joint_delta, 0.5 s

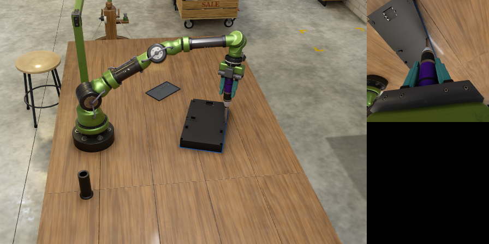R joints -15 59 -39 32 -23 127 68, 550 1 957, -13 -18 -98, 87 -50 -2, 38. Camera 143 -1389 1902, 13 78 -61, 99 -14 3

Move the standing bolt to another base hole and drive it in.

R494494500516506486507462
